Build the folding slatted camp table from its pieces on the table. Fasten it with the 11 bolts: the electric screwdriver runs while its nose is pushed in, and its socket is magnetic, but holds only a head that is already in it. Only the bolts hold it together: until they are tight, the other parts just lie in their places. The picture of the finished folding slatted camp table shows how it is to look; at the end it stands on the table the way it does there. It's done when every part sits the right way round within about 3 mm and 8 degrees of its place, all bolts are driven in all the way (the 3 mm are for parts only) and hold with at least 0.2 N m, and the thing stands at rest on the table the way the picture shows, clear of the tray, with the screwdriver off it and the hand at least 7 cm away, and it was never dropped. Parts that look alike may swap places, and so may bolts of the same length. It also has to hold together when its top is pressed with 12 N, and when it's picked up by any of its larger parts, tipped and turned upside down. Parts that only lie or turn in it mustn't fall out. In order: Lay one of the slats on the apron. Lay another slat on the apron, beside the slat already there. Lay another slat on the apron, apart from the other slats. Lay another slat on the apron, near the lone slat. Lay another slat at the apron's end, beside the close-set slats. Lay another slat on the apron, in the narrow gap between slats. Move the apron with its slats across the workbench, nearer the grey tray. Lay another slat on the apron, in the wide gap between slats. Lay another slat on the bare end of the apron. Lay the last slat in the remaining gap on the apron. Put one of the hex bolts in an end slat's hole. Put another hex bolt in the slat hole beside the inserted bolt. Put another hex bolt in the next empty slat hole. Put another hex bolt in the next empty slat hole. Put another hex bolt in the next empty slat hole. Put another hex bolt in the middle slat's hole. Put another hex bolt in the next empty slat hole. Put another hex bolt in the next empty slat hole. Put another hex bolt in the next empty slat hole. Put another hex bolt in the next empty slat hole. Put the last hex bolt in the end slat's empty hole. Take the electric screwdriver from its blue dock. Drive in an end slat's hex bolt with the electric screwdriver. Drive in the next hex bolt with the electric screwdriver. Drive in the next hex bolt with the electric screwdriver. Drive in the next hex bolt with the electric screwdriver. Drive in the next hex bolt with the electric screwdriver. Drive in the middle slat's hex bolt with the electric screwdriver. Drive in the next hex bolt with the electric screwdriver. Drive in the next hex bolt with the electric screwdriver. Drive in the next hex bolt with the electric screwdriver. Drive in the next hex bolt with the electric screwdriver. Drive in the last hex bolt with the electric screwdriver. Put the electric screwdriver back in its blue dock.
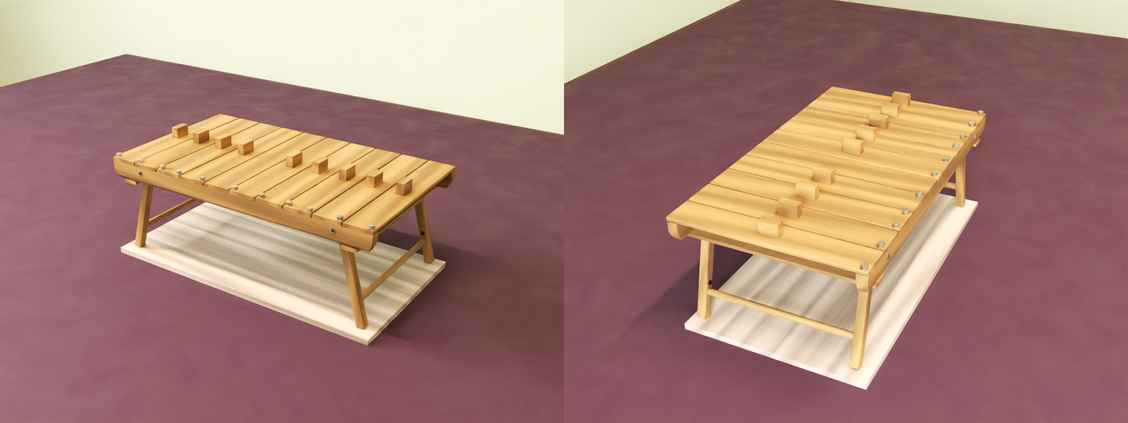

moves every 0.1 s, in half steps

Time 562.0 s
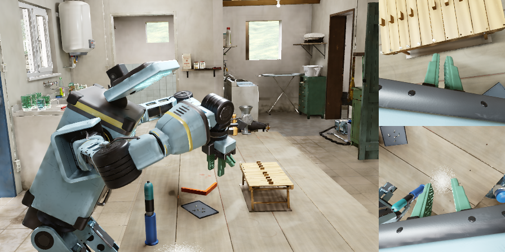C512 R518591514499594533565526429032e455566461 L543623630557581515465541416010e491560694

L446510478542536527500
L449508477542536529500
L446518478539536530500
L444528478538538532500e514492444
L444540478537538533500
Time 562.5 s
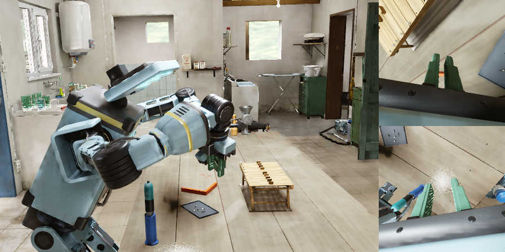C512 R518591514499594533565526429032e455567461 L528628624542585530428552455010e494556680

L447544477534538534500
L447550477534538536500
L444556478533538538500
L444556478530538539500
L446554478528538538500
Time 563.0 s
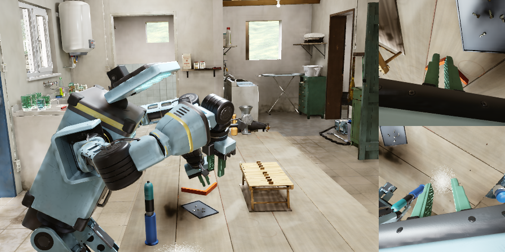C512 R518591514499594533565526429032e455567461 L513642618526585545404529501010e498563663

L450550480525536536500
L455546483521530535500
L469532487515520525500
L482518491508512515500
L493508497503506508500
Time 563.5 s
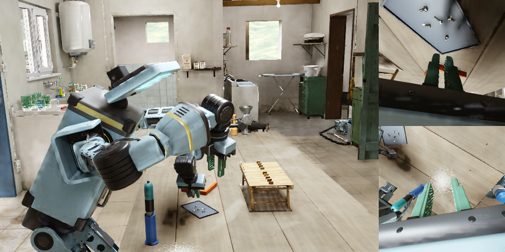C512 R518591514499594533565526429032e455567461 L502652614516582555404501527010e499571651

hold
hold
hold
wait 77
L500502500
L500512500
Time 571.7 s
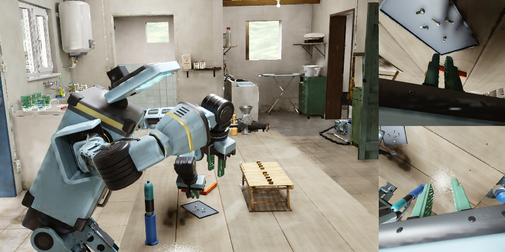C512 R518591514499594533565526429032e455567461 L502653614516582555404500528010e499572651

L502522501
L502532501
L503534499
L501526498
L500518500
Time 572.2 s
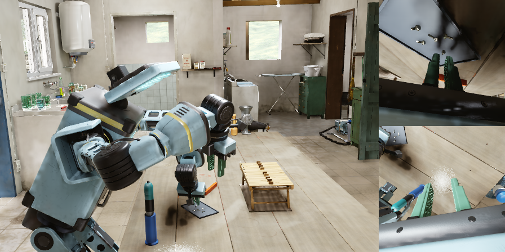C512 R518591514499594533565526429032e455567461 L502660614516582555404500528010e499577650

L502514501
L500512500
hold
hold
L500500500501500498490
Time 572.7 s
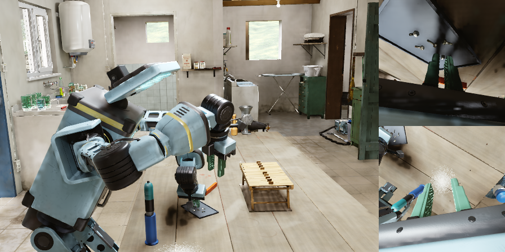C512 R518591514499594533565526429032e455567461 L502662614516582555404500528010e499578650

hold
L500500500500500500500
hold
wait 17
L500494500
L503482499e500482500
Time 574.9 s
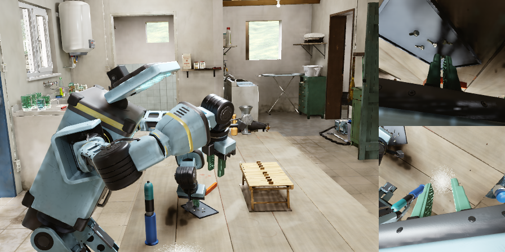C512 R518591514499594533565526429032e455567461 L502662614516582555404500528006e499578649

L506464501497496496500
L515446505493490488500
L526438510486480478500
L538438514480470468500
L547440514476464462500
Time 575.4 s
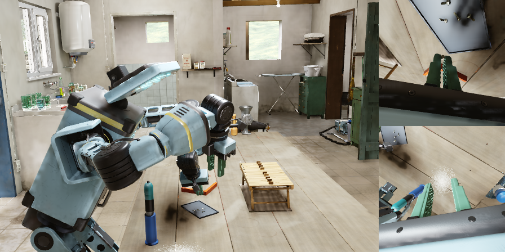C512 R518591514499594533565526429032e455567461 L508648616522584549402518513006e499567657

L549440515473462460500
L549440515470462461500
L549440515469462463500
L549444515468462465500
L550448515466462466500
